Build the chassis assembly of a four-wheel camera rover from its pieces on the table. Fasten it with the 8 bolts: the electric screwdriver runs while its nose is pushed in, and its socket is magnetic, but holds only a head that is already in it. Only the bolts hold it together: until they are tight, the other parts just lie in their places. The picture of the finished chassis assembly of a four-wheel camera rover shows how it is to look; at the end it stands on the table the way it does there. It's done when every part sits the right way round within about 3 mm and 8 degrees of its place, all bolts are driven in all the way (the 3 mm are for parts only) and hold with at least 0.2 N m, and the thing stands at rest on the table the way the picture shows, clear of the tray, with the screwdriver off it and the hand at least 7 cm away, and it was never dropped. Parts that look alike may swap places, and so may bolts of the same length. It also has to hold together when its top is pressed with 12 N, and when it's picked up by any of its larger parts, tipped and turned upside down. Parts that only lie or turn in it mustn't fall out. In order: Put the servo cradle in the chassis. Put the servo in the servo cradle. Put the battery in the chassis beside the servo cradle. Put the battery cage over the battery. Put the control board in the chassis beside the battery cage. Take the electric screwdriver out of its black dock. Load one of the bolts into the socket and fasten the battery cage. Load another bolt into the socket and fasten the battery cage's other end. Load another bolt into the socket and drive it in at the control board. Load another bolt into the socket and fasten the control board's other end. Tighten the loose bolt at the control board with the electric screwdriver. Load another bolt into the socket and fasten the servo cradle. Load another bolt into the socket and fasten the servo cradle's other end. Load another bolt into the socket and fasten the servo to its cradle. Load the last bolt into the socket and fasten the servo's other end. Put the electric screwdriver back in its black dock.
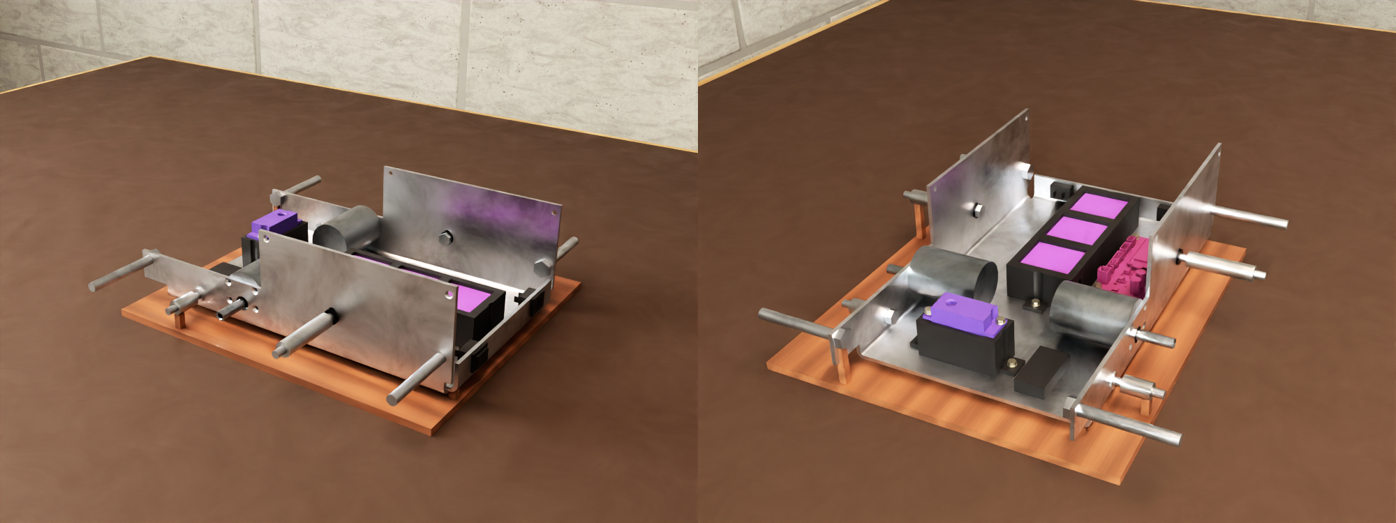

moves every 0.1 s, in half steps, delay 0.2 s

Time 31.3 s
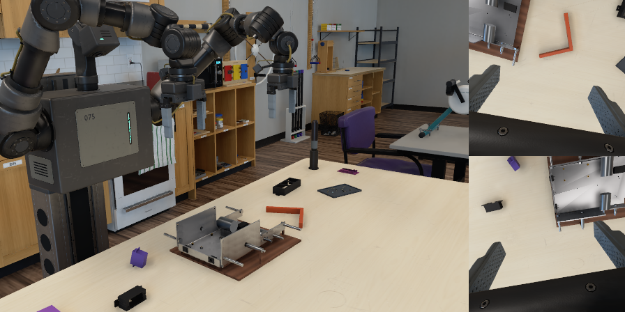C515 R469560524500600500559500581110e402482509 L537562598500600500559500581110e499494647

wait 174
R500496500 L500496500
R500488500e500488500 L500488500e500488500
R500478500e500478500 L500478500e501478502
R498470501e501468497 L500470500e501470502
R497464499e501464497 L498464501e501464502
R499456498e499454498 L497454499e500454500
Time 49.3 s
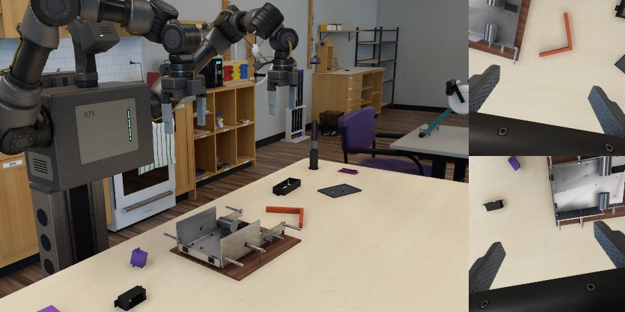C515 R469557524500600500559500581110e402479509 L538559598500600500559500581110e499491647

R500448500e500446500 L499446498e500446500
R500442500e502440499 L500442500e502440499
R500436500e503432498 L500436500e504434502
R500432500e504422495 L500430500e505426504
R500428500e508412493 L500428500e509416507
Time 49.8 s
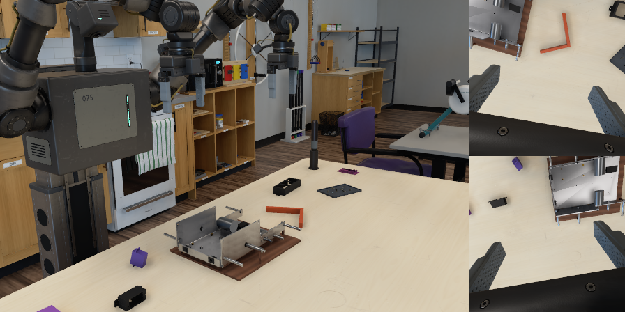C515 R469543524501600500559499581110e402468509 L537545598500600500559500580110e498479646

R500424500e512404488 L500426500e513408506
R500420500e516394484 L500422500e516396504
R498422501e523386477 L499420498e522388501
R500424500e531380470 L501420497e527380495
R502424499e537374464 L502422496e533374492
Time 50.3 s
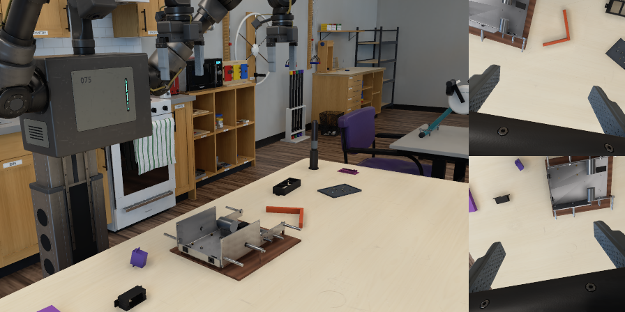C515 R469524524502600501560498580110e399452513 L537526598502600496559502580110e495464647

R502424499e545360454 L505404497e533354489
R503428501e556340438 L505372497e533324489
R503434501e568322422 L503346498e533298489
R501438502e577304410 L502324499e534276491
R500434500e580288403 L502306496e534256491
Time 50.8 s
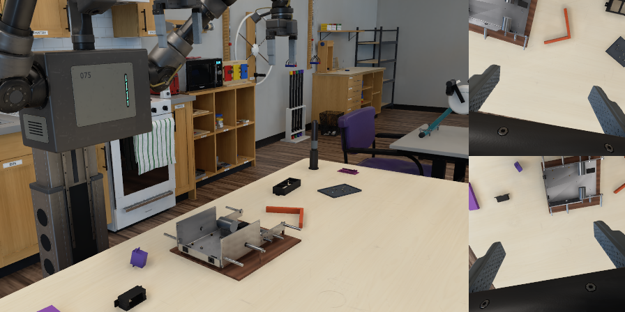C515 R469506524504600505560494580110e393445520 L537523598503600495559502580110e494460648

R503420501e580272403 L504290495e534242491
R503408501e580260403 L505278497e534230491
R501398502e580250403 L503270498e534220491
R501392502e580246403 L503264498e534216491
Re580246403 Le534216491
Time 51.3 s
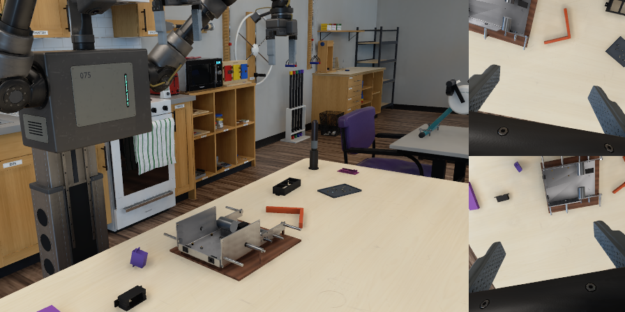C515 R469505524504600505560494580110e393445521 L537523598503600495559502580110e494460648

Re580246403 Le534216491
Re580246403 Le534216491
Re580246403 Le534216491
Re580246403 Le534216491
Re580246403 Le534216491
Re580246403 Le534216491
Re580246403 Le534216491
Re580246403 Le534216491
Re580246403 Le534216491
Re580246403 Le534216491
Re580246403 Le534216491
Re580246403 Le534216491
Re580246403 Le534216491
Re580246403 Le534216491
Re580246403 Le534216491
Re580246403 Le534216491
Re580246403 Le534216491
Re580246403 Le534216491
Re580246403 Le534216491
Re580246403 Le534216491
Re580246403 Le534216491
Re580246403 Le534216491
Re580246403 Le534216491
Re580246403 Le534216491
Re580246403 Le534216491
Re580246403 Le534216491
Re580246403 Le534216491
Re580246403 Le534216491
Re580246403 Le534216491
Re580246403 Le534216491
Re580246403 Le534216491
Re580246403 Le534216491
Re580246403 Le534216491
Re580246403 Le534216491
Re580246403 Le534216491
Re580246403 Le534216491
Re580246403 Le534216491
Re580246403 Le534216491
Re580246403 Le534216491
Re580246403 Le534216491
Re580246403 Le534216491
Re580246403 Le534216491
Re580246403 Le534216491
Re580246403 Le534216491
Re580246403 Le534216491
Re580246403 Le534216491
Re580246403 Le534216491
Re580246403 Le534216491
Re580246403 Le534216491
Re580246403 Le534216491
Re580246403 Le534216491
Re580246403 Le534216491
Re580246403 Le534216491
R500398500489502509466e579248399 Le534216491
R498406497489508509500e583252392 Le534216491
R495420491489520509500e587258380 Le534216491
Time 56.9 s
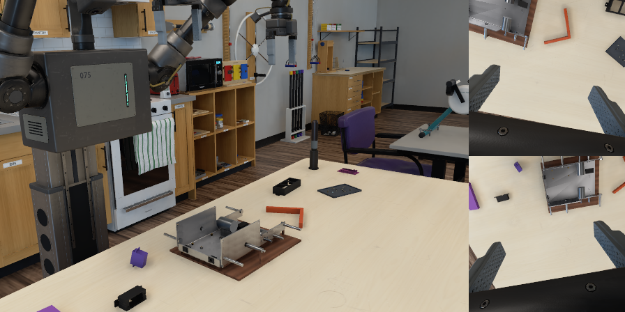C515 R469505524504600505560494580110e393445521 L537523598503600495559502580110e494460648

R491438485490534511500e591266364 Le534216491
R485502486489542513500e604282331 Le534216491
R484560481488546519500e617300306 Le534216491
R486562473489550521500e616308312 Le534216491
R490566471492552521500e610314325 Le534216491
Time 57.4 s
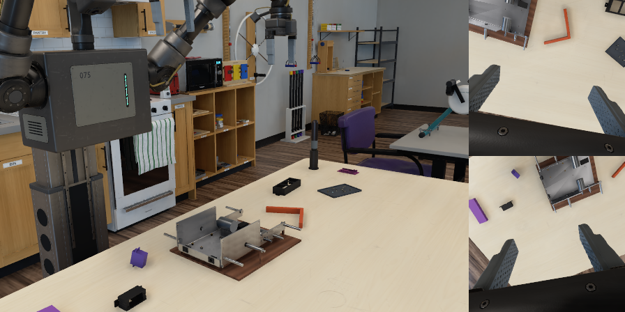C515 R466501521506600506578491562076e392444519 L537523599503600495559502580110e494460648

R489568474495556519500e600318336 Le534216491
R487566478497556514500e594322341 Le534216491
R485564479497554511500e594332346 Le534216491
R483566475498554508500e596340349 Le534216491
R484568473500556507500e598350353 Le534216491
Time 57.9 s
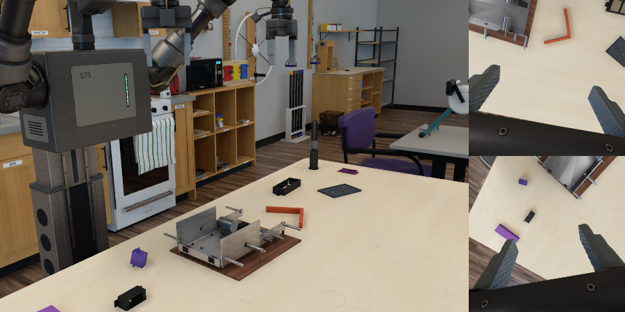C515 R462520514500600503598500517076e397452501 L537523598503600495559502580110e494460648

R484568473500556504500e599360354 Le534216491
R482566474499554503500e600370359 Le534216491
R480566475501556502500e602380362 Le534216491
R480566475501556502500e604392366 Le534216491
R480568475500554500500e606402369 Le534216491
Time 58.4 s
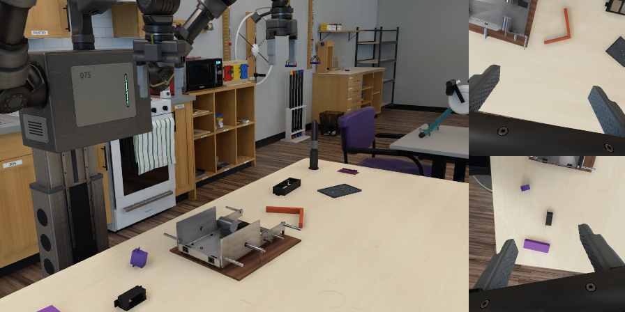C515 R457538507496600504594505467076e397459488 L537523598503600495559502580110e494460648

R480570475502554499500e605414372 Le534216491
R480570470502556499500e602424374 Le534216491
R480568470501556497500e602434378 Le534216491
R481568472501556497500e600444382 Le534216491
R481568472502556496500e596456384 Le534216491
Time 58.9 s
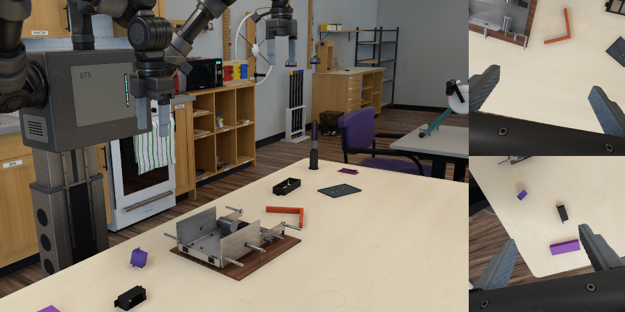C515 R452556500496600505566507425076e397467476 L537523598503600495559502580110e494460648

R481564472502554496500e591464387 Le534216491
R478566471501556497500e587474392 Le534216491
R476568472501556497500e582484395 Le534216491
R475568473501556497500e577494398 Le534216491
R477566474501554497500e568504403 Le534216491
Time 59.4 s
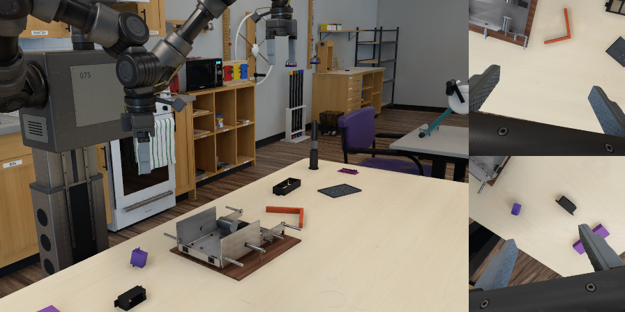C515 R448573494497600506525506403076e397476467 L537523598503600495559502580110e494460648

R479568473501554497500e556526403 Le534216491
R479574473501554497500e548540409 Le534216491
R481580472501552497500e542544422 Le534216491
R485584474501546497500e539546437 Le534216491
R488586479501540497500e536552451 Le534216491
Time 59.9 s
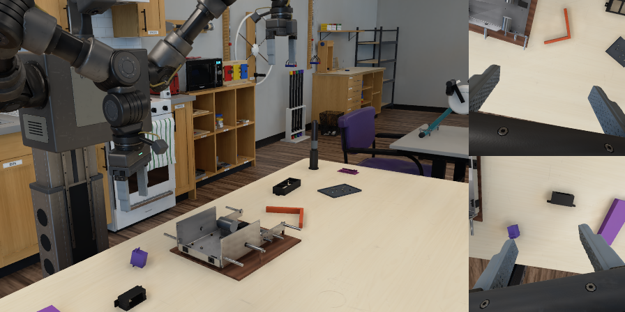C515 R442595486501600506470505405076e396490457 L537523598503600495559502580110e494460648

R488586484499532498500e530556464 Le534216491
R491584489499524498500e521564473 Le534216491
R496576493499514498500 Le534216491
R497564495500508500500e501558495 Le534216491
R496552498e498546504 Le534216491
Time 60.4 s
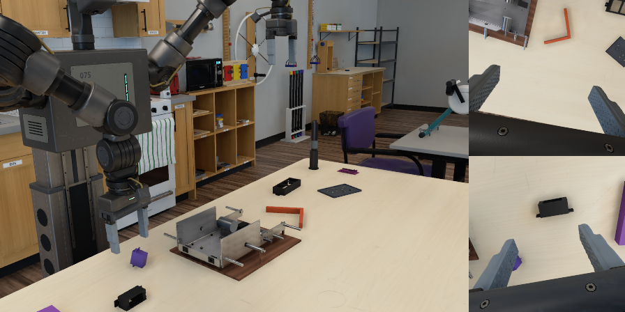C515 R440618482503600505442505419076e398506452 L537523598503600495559502580110e494460648

R500538500e496532512 Le534216491
R501526502e494520517 Le534216491
R500518500e490512518 Le534216491
Re487506517 Le534216491
Re487502517 Le534216491
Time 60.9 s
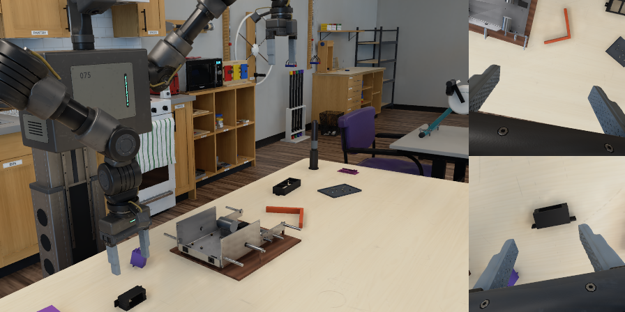C515 R440629481503600505440506420076e401517450 L537523598503600495559502580110e494460648

Re485500518 Le534216491
Re485500518 Le534216491
Re485500518 Le534216491
Re485500518 Le534216491
Re485500518 Le534216491
Re485500518 Le534216491
Re485500518 Le534216491
Re485500518 Le534216491
Re485500518 Le534216491
Re485500518 Le534216491
Re485500518 Le534216491
Re485500518 Le534216491
Re485500518 Le534216491
Re485500518 Le534216491
Re485500518 Le534216491
Re485500518 Le534216491
Re485500518 Le534216491
Re485500518 Le534216491
Re485500518 Le534216491
Re485500518 Le534216491
Re485500518 Le534216491
Re485500518 Le534216491
Re485500518 Le534216491
Re485500518 Le534216491
Re485500518 Le534216491
Re485500518 Le534216491
Re485500518 Le534216491
Re485500518 Le534216491
Re485500518 Le534216491
Re485500518 Le534216491
Re485500518 Le534216491
Re485500518 Le534216491
Re485500518 Le534216491
Re485500518 Le534216491
Re485500518 Le534216491
Re485500518 Le534216491
Re485500518 Le534216491
Re485500518 Le534216491
Re485500518 Le534216491
Re485500518 Le534216491
Re485500518 Le534216491
Re485500518 Le534216491
Re485500518 Le534216491
Re485500518 Le534216491
Re485500518 Le534216491
Re485500518 Le534216491
Re485500518 Le534216491
Re485500518 Le534216491
Re485500518 Le534216491
Re485500518 Le534216491
Re485500518 Le534216491
Re485500518 Le534216491
Re485500518 Le534216491
Re485500518 Le534216491
Re485500518 Le534216491
Re485500518 Le534216491
Re485500518 Le534216491
Re485500518 Le534216491
Re485500518 Le534216491
Re485500518 Le534216491
Re485500518 Le534216491
Re485500518 Le534216491
Re485500518 Le534216491
Re485500518 Le534216491
Re485500518 Le534216491
Re485500518 Le534216491
Re485500518 Le534216491
Re485500518 Le534216491
Re485500518 Le534216491
Re485500518 Le534216491
Re485500518 Le534216491
Re485500518 Le534216491
Re485500518 Le534216491
Re485500518 Le534216491
Re485500518 Le534216491
Re485500518 Le534216491
Re485500518 Le534216491
Re485500518 Le534216491
Re485500518 Le534216491
Re485500518 Le534216491
Re485500518 Le534216491
Re485500518 Le534216491
Re485500518 Le534216491
Re485500518 Le534216491
Re485500518 Le534216491
Re485500518 Le534216491
Re485500518 Le534216491
Re485500518 Le534216491
Re485500518 Le534216491
Re485500518 Le534216491
Re485500518 Le534216491
Re485500518 Le534216491
Re485500518 Le534216491
Re485500518 Le534216491
Re485500518 Le534216491
Re485500518 Le534216491
Re485500518 Le534216491
Re485500518 Le534216491
Re485500518 Le534216491
Re485500518 Le534216491
Re485500518 Le534216491
Re485500518 Le534216491
Re485500518 Le534216491
Re485500518 Le534216491
Re485500518 Le534216491
Re485500518 Le534216491
Re485500518 Le534216491
Re485500518 Le534216491
Re485500518 Le534216491
Re485500518 Le534216491
Re485500518 Le534216491
Re485500518 Le534216491
Re485500518 Le534216491
Re485500518 Le534216491
Re485500518 Le534216491
Re485500518 Le534216491
Re485500518 Le534216491
Re485500518 Le534216491
Re485500518 Le534216491
Re485500518 Le534216491
Re485500518 Le534216491
Re485500518 Le534216491
Re485500518 Le534216491
Re485500518 Le534216491
Re485500518 Le534216491
Re485500518 Le534216491
Re485500518 Le534216491
Re485500518 Le534216491
Re485500518 Le534216491
Re485500518 Le534216491
Re485500518 Le534216491
Re485500518 Le534216491
Re485500518 Le534216491
Re485500518 Le534216491
Re485500518 Le534216491
Re485500518 Le534216491
Re485500518 Le534216491
Re485500518 Le534216491
Re485500518 Le534216491
Re485500518 Le534216491
Re485500518 Le534216491
Re485500518 Le534216491
Re485500518 Le534216491
Re485500518 Le534216491
Re485500518 Le534216491
Re485500518 Le534216491
Re485500518 Le534216491
Re485500518 Le534216491
Re485500518 Le534216491
Re485500518 Le534216491
Re485500518 Le534216491
Re485500518 Le534216491
Re485500518 Le534216491
Re485500518 Le534216491
Re485500518 Le534216491
Re485500518 Le534216491
Re485500518 Le534216491
Re485500518 Le534216491
Re485500518 Le534216491
Re485500518 Le534216491
Re485500518 Le534216491
Re485500518 Le534216491
Re485500518 Le534216491
Re485500518 Le534216491
Re485500518 Le534216491
Re485500518 Le534216491
Re485500518 Le534216491
Re485500518 Le534216491
Re485500518 Le534216491
Re485500518 Le534216491
Re485500518 Le534216491
Re485500518 Le534216491
Re485500518 Le534216491
Re485500518 Le534216491
Re485500518 Le534216491
Re485500518 Le534216491
Re485500518 Le534216491
Re485500518 Le534216491
Re485500518 Le534216491
Re485500518 Le534216491
Re485500518 Le534216491
Re485500518 Le534216491
Re485500518 Le534216491
Re485500518 Le534216491
Re485500518 Le534216491
Re485500518 Le534216491
Re485500518 Le534216491
Re485500518 Le534216491
Re485500518 Le534216491
Re485500518 Le534216491
Re485500518 Le534216491
Re485500518 Le534216491
Re485500518 Le534216491
Re485500518 Le534216491
Re485500518 Le534216491
Re485500518 L503266498e534216491
Re485500518 L503276501e533216497
Re485500518 L502290503e533216501
Re485500518 L499316505e537222511
Re485500518 L496348509e548236522
Re485500518 L492388514e563256535
Re485500518 L488432519e579276546
Re485500518 L482476525e592298557
Re485500518 L476518530e606320565
Re485500518 L480568521e634352557
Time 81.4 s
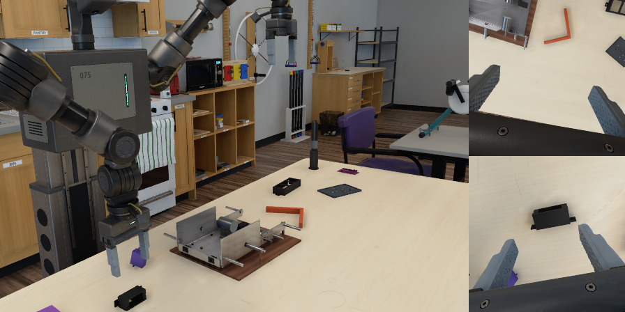C515 R439629481503600505440506420076e401518450 L537523598503600495559502580110e494460648

Re485500518 L490594511e655376552
R504502500500500500500e485500518 L496586509e655384549
Re487500517 L497572511e654388539
Re486500520 L492556510e646394529
Re484502519 L489546509e639404522
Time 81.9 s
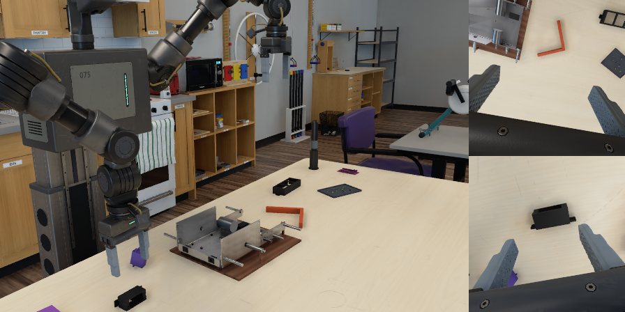C515 R439629481503600505440506420076e401518450 L533538603500600501559499581110e495461654

Re484500519 L494528506e636400517
Re484500519 L498520504e635398515
Re484500519 L499512503e631396513
Re485500521 Le628392512
Re485500521 L498498504e627392510
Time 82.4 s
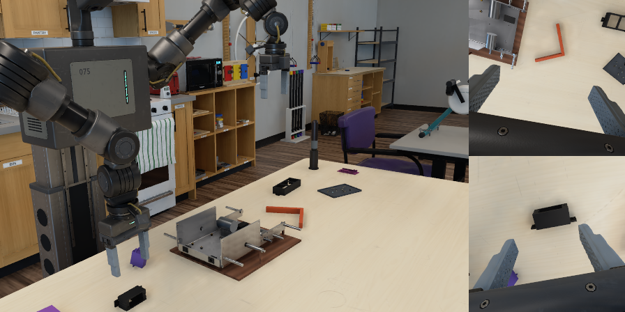C515 R439629481503600505440506420076e401518450 L532549605500600502559499581110e499464656

Re485500521 Le627390510
Re485500521 Le627390510
hold
R500500500
hold
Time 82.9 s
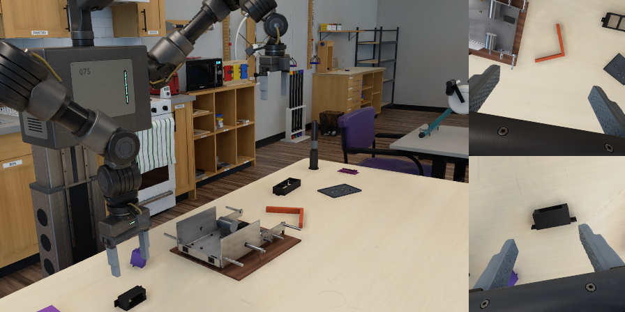C515 R439629481503600505440506420076e401518450 L532549605500600502559499581110e499464656

hold
hold
hold
hold
hold
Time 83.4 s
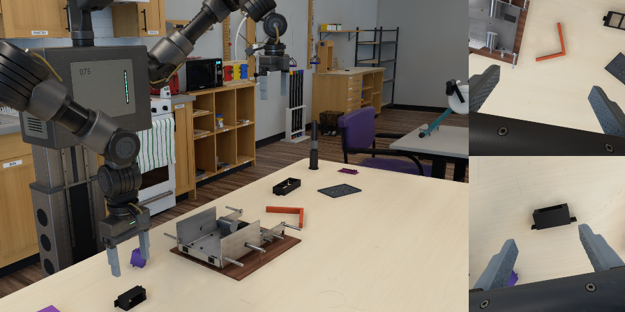C515 R439629481503600505440506420076e401518450 L531549605500600500559500580110e499464658

hold
hold
hold
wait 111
L500502504498502501500
L501502509496504500500
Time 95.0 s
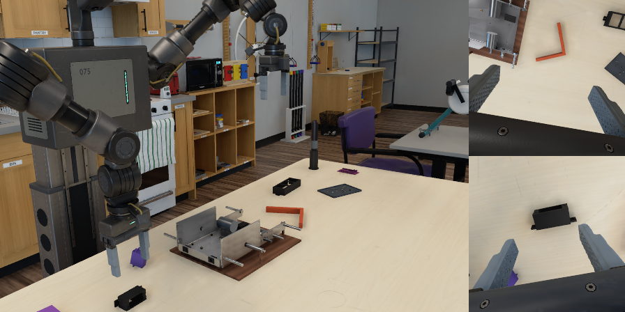C515 R439629481503600505440506420076e401518450 L531549605500600500559500581110e499464658

L501504513494506501500
L503504517492508502500
L503506521490510503500e506526541
L502508522489512502500
L501512525487514501500
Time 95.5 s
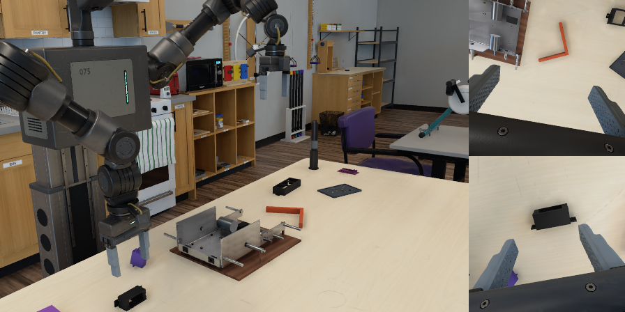C515 R439629481503600505440506420076e401518450 L532550608499600495563505577110e499466663

L502514527484516500500e503542563
L499518529482518501500
L497522530479520501500e502558569
L496526528478522499500
L495528526476524498500e497576569
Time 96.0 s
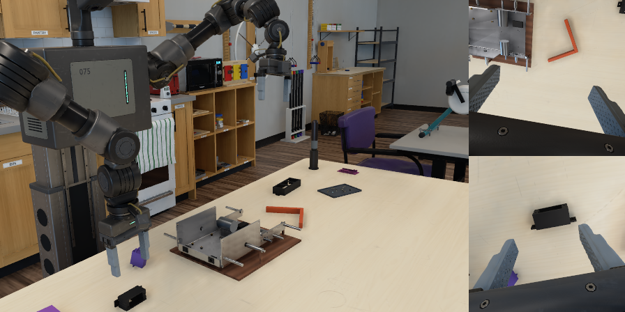C515 R439629481503600505440506420076e401518450 L532554615495598481574516565110e500477678

L492532521475526497500
L490536518474528495500
L485538514471528494500e488602561
L482542509470528492500
L482544501466530490500
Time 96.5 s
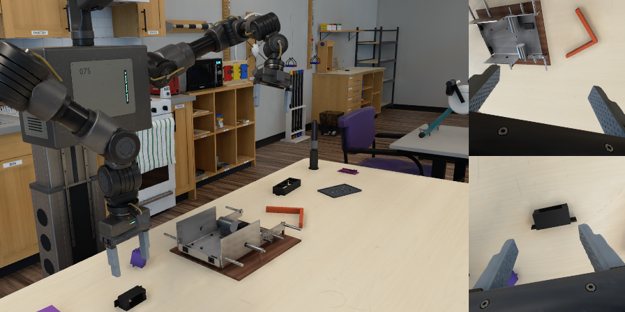C515 R439629481503600505440506420076e401518450 L531561621492592462586526544110e498497697

L480542491464530487500
L477544481460530484500
L477544469457530483500
L481540456455530483500e480632498
L480538440451530480500e487638478
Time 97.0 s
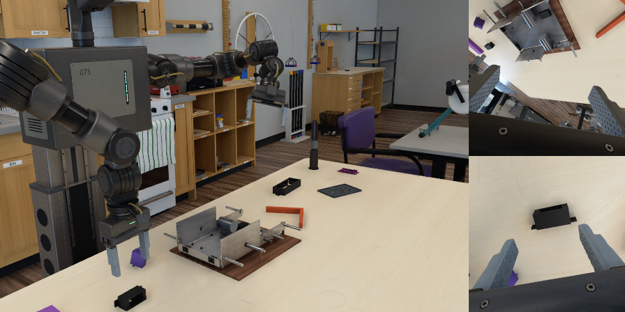C515 R439629481503600505440506420076e401518450 L525574619486574435597523506110e494530709

L479534417448532480500e495640456
L475532396447534478500e505634434
L471524377447536478500e516620414
L466516369451534480500
L458510364455534480500
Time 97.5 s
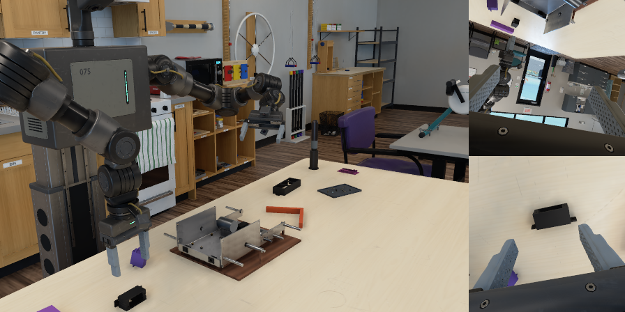C515 R439629482503600505440506420076e401518450 L519583601475545414596503473110e491566701

L452502365462534479500
L447496369466534478500e543534386
L443490373468534477500
L437486379470534476500e542504387
L432484387473534474500
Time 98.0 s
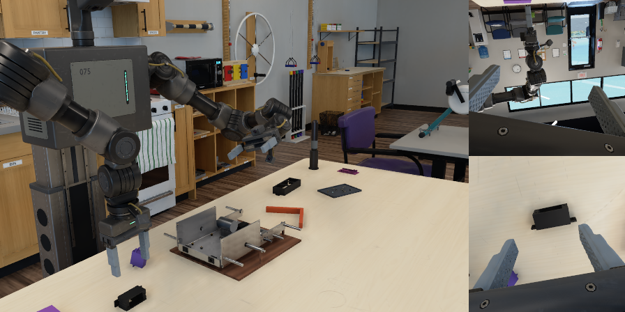C515 R439629481503600505440506420076e401518450 L506585562449516415578467447110e500584672

L431484399477532474500e535482395
L428486408477530474500
L431486420479528473500e526470407
L435488430482528474500
L441492440483526475500e520460420
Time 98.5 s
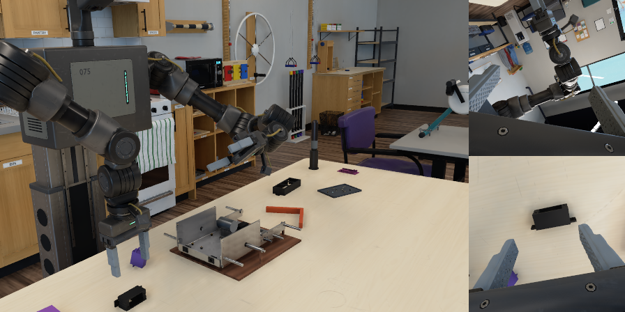C515 R439630481503600505440506420076e401518450 L487581534428511432548437439110e510583641

L444494449486522476500
L452496459487520478500e511462440
L459498466489518481500
L466500474492514484500
L472500480494512485500e505472465
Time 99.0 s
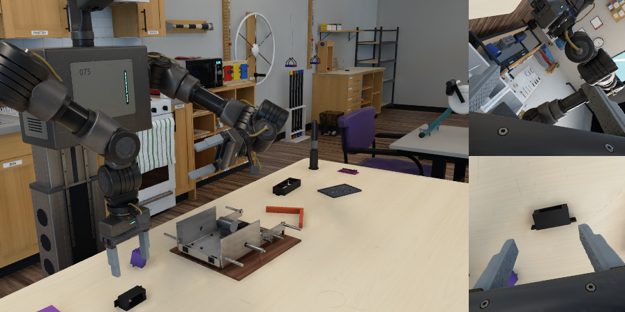C515 R439629481503600505440506420076e401518450 L472579520417519447519421442110e514573620

L479498485493510488500
L487500489495506491500
L491502493500504496500
hold
hold
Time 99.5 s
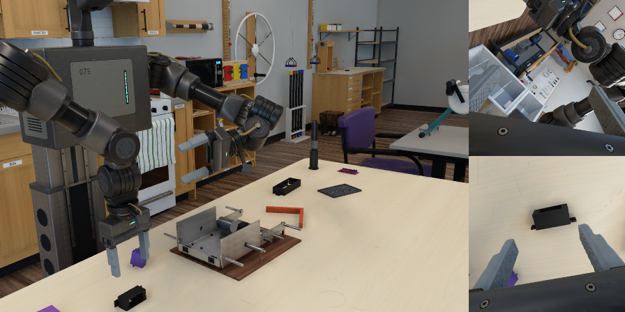C515 R439630481503600505440506420076e401518450 L466579515415525453505416445110e515566611

hold
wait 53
R500502500
R500512500
R499526498498500501500e501530497
R499534498497500502500e501546497
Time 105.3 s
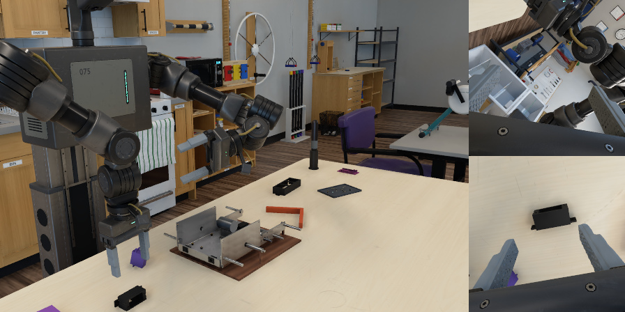C515 R439630481503600505440506420076e401518450 L466579515415526454504417445110e515566610

R497538499497500502500e501554497 Le501498502
R499540498495500503500e500554500
R497542499e500554500 Le501494502
R498544501497500502500e498554501 L498502501500500500500
R500538500 L500496500
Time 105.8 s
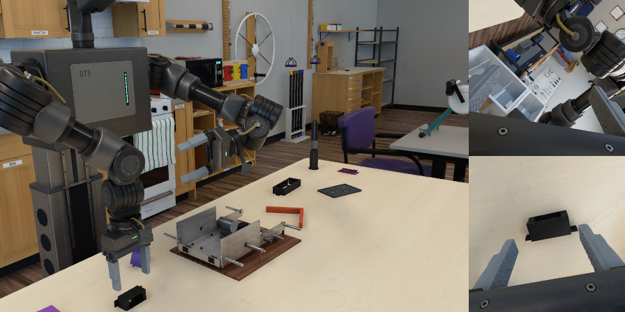C515 R439640481501600502440502420076e402529450 L466579515415526454504417445110e515566610

R497540499498500501500
R499532498
R500524500
R502516499
hold
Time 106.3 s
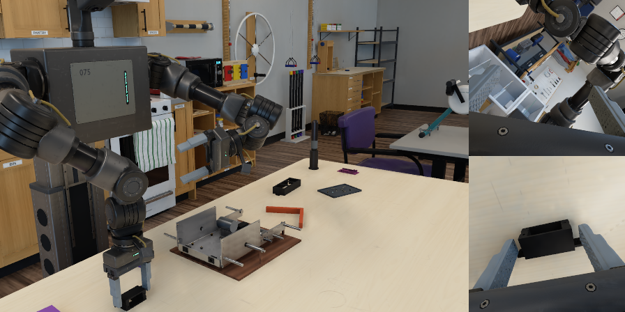C515 R439650481500600500440500420076e402540451 L466579515415526454504417445110e515566610

hold
R498500501500500500460
R498500501500500500460
R500500500500500500460
R500498500500500500460
R500498500500500500460
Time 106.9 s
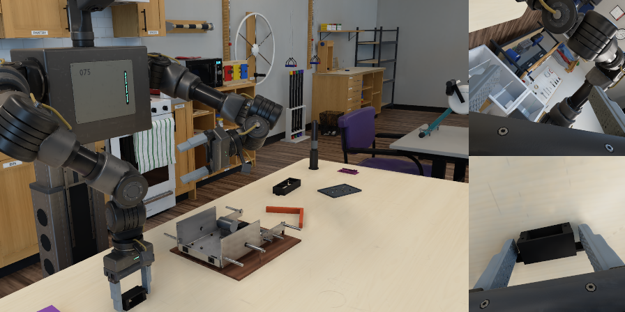C515 R439651481500600500440500420069e402541451 L466579515415526454504417445110e515566610

R500500500500500500490
R500500500500500500490
R500500500500500500490
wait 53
R501492502 L500500500500500500460
R501480502 L500500500497500499460
R500462500 L501500502497500499460
